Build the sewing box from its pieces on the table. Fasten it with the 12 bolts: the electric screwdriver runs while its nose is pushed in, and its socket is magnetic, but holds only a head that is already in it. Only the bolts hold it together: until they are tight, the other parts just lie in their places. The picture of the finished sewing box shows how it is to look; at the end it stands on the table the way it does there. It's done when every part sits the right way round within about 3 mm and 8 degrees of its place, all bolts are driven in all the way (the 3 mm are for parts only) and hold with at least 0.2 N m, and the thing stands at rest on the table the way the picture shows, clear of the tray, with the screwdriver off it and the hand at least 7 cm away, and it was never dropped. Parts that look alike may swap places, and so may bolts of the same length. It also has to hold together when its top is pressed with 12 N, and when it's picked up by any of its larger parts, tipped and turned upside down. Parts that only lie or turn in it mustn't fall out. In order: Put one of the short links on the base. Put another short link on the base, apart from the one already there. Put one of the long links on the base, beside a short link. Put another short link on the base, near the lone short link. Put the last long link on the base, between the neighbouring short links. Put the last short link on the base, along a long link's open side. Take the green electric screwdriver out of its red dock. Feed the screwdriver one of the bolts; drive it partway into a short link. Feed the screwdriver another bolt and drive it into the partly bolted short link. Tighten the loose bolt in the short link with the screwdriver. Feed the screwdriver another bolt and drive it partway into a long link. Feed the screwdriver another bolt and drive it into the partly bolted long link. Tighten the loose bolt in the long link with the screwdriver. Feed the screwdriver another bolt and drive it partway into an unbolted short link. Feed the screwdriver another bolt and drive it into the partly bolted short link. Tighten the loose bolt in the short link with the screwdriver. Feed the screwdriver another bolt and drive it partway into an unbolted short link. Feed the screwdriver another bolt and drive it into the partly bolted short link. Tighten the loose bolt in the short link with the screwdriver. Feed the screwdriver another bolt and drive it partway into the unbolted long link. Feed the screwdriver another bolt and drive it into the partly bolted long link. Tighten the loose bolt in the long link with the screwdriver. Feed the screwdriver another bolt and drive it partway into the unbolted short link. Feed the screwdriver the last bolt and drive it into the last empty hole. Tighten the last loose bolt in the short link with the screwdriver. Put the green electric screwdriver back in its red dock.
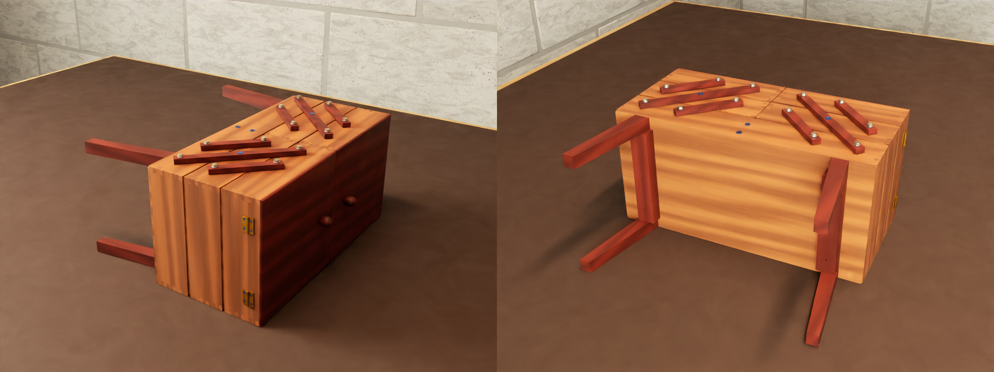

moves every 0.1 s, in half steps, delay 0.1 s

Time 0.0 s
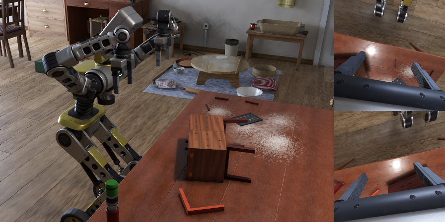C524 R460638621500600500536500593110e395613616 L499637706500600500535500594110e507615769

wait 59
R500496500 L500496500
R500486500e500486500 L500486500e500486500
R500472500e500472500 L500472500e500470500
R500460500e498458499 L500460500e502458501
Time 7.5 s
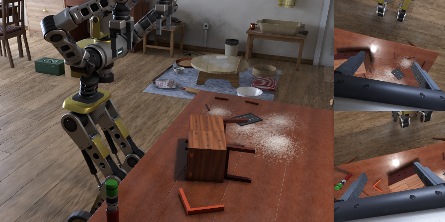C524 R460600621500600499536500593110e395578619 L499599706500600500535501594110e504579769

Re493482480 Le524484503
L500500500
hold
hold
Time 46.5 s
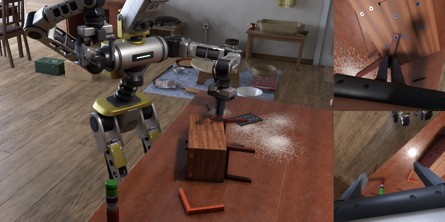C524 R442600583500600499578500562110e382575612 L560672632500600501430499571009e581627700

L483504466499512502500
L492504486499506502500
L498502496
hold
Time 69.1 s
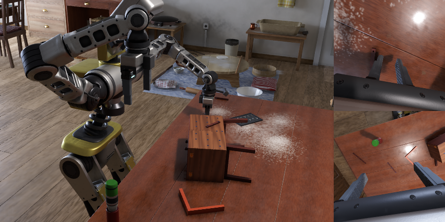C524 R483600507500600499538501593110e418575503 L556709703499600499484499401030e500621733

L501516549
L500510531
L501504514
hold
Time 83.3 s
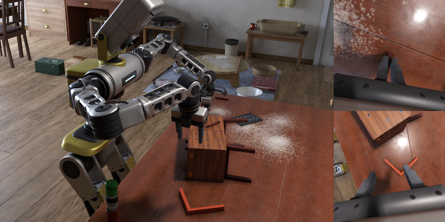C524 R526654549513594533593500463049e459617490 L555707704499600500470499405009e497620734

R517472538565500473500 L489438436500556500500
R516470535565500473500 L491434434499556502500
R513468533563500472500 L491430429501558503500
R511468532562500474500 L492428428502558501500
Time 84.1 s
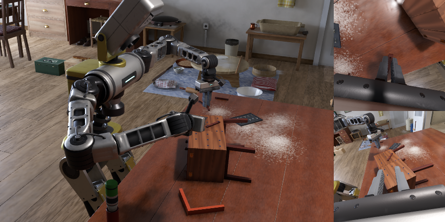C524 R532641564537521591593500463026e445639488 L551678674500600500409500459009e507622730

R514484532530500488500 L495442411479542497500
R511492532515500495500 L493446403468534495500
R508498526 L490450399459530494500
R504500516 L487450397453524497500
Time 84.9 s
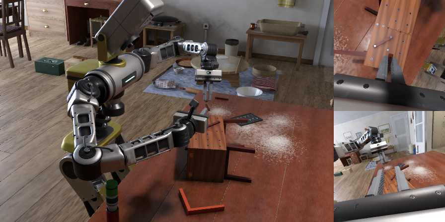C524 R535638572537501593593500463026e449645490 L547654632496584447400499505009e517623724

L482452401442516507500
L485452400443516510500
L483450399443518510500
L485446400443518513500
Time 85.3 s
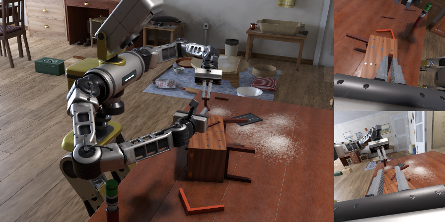C524 R535638572537501593593500463026e449644491 L543643611483555418402499520009e523626719

L487442404444516516500
L490444408449514516500e547546440
L488448414453514516500
R500500500501500498500 L487458425461512514500
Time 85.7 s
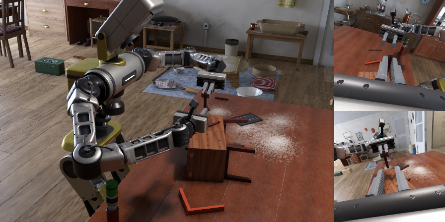C524 R535638572537501593593500463026e449645490 L540631590468518407405499532009e534636706

L486474441474508508500
L487488460486504503500
L492496474
L495502485
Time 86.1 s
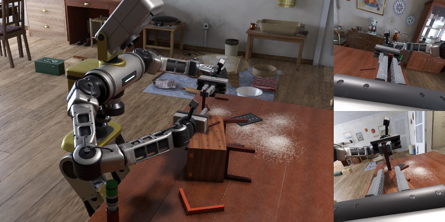C524 R535638572537500593593500463026e449645491 L537626579462500407407500538009e538642697

hold
L498500499
hold
hold
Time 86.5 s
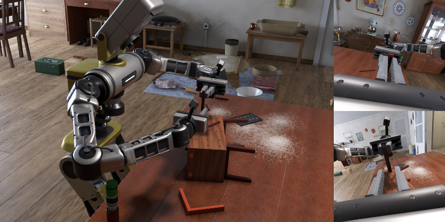C524 R535638572537500593593500463026e449645491 L537626578463500407407500537009e538642696

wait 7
R501500505
R503498514
R508498521
R511498525
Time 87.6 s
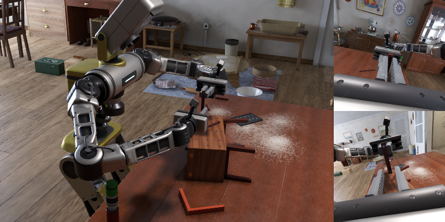C524 R535638574537500593593500463026e451645491 L537626578463500407407500537009e538642696

R511500525
R507502520
R504502512
R502500504
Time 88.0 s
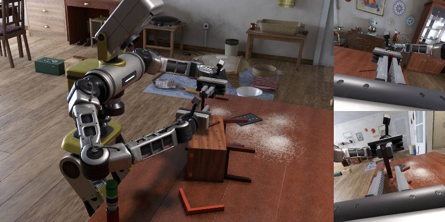C524 R537638578537500593593500463026e454646492 L537626578463500407407500537009e538642696

hold
R500500500500500500474
hold
hold
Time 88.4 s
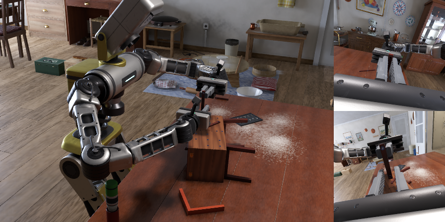C524 R537638579537500593593500463009e454646492 L537626578463500407407500537009e538642696

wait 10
L500500500500500500515
L500500500500500500513
hold
hold
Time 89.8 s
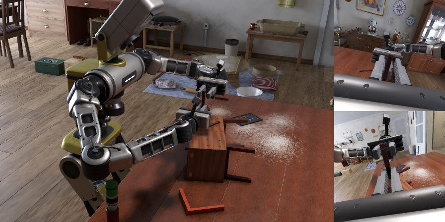C524 R537638578537500593593500463009e454646492 L537626578463500407407500537022e538642696

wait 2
L501500503
L504500509
L508500518
R501500498497500501500 L512502530503500499500
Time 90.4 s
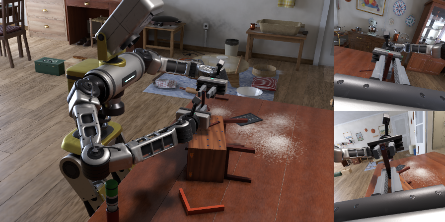C524 R537638578537500593593500463009e454646492 L537626579463500407407500537022e537642698

R499502495491500504500 L518504541509500496500
R494506490478500510500 L520504549521500492500
R491510483463500515500 L522506553534500485500
R486514473447498522500 L525510559547500479500
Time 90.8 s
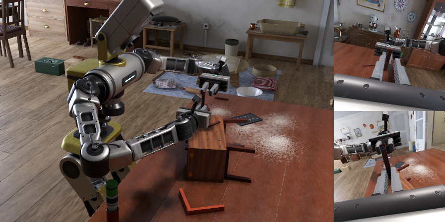C524 R537639577537512592593500463009e454637490 L541627588463512408407500537022e535635705

R482516464438498526500 L528512563558500476500
R482516459434500528500 L528510566563500477500e502430504
R486516457433502527500e524414510 L529508569564500475500
R486514457434502526500 L530508571562500474500e508444486
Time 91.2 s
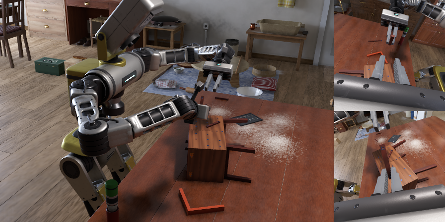C524 R533642569530557576593500463009e457616489 L547629602468555422407499537022e535621706

R486512461441502525500 L530510571562500474500
R488502470456500518500 L527502567559500475500
R492504482475500511500 L524504561554500479500
R498502492490500506500 L518504541540502484500
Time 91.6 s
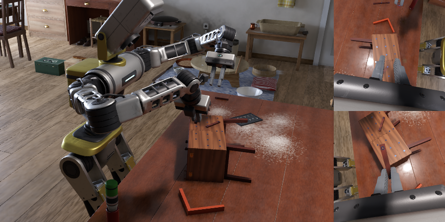C524 R531644561520585548593500462009e462607493 L553631617482587454407500536022e537612702

R498500499 L510504522524502491500
L504502509
hold
hold
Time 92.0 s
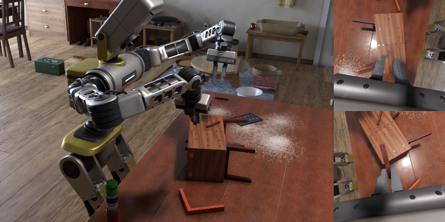C524 R530644561518587546593500462009e463606493 L555631622487594468407499537022e538610700

hold
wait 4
R502502501498498499500 L501502503501500498500
R503510507492492502500 L503504511504500498500
R506520513484484504500 L509508524509500496500
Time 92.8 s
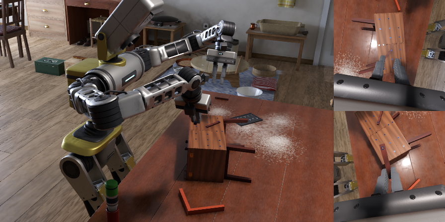C524 R531645562517588544594500465009e464606494 L555632623488594469407500537022e538610701

R511530516473472507500 L517516545515500495500
R516540521465464507500 L522524564520500493500
R519546527459458506500 L527528576524500491500
R519546530457454505500 L527526579525500489500e482500526
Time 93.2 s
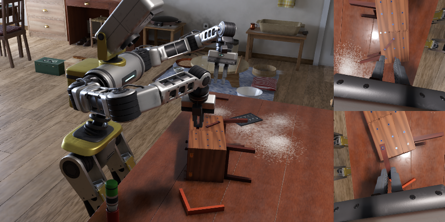C524 R534653566504597524599499489009e479603504 L559636635492598483407499537022e535611705

R521544531462452501500 L524524577525500489500
R523546532472450497500 L520520568522500490500
R528548535481444496500 L515514546516500493500
R529546538488440497500e540514550 L508508526509500496500
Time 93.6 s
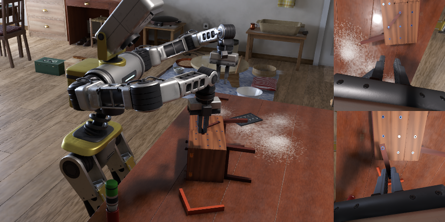C524 R539663573500600502596500528009e492604517 L563640649499600498407500537022e532611709

R526546534495442497500 L503504511505500499500
R519540527499448497500
R511530521500462500500
R506518513500476500500
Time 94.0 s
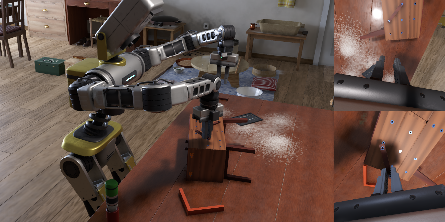C524 R543671579500600499579500561009e497608524 L564641651499600500407499537022e532612710

R502508508
hold
hold
hold
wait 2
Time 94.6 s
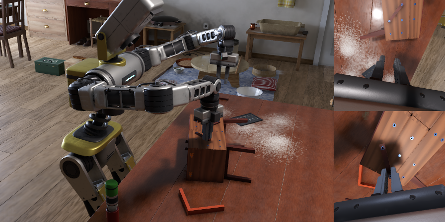C524 R543672580500600499576500565009e498609525 L564641651499600500407499537022e532611710

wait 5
R500506500
R500512500
R497520501
R497522501
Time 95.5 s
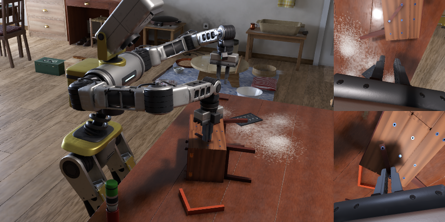C524 R543675580500600499576500565009e498610525 L564641651499600500407499537022e532611710

R498518499
R500512500
R500508500
hold
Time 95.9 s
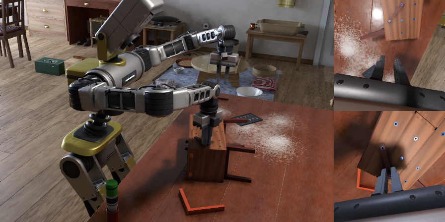C524 R543678580500600500576500565009e498612525 L564641651499600500407499537022e532611710

R497504501
hold
R500504500
hold
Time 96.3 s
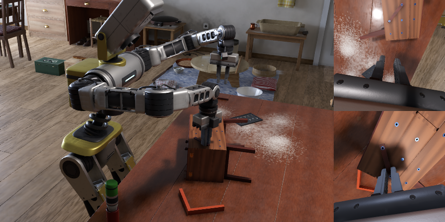C524 R543678581500600500576500565009e498612525 L564641651499600500407499537022e532611710

hold
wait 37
R500502500500500500515
R500502500500500500508
hold
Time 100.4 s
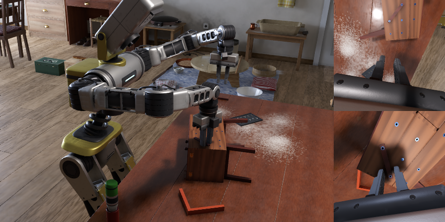C524 R543679581500600500576500565024e498612525 L564641651499600500407499537022e532612710

hold
hold
R501498498
R501494498
R501482498500502500500
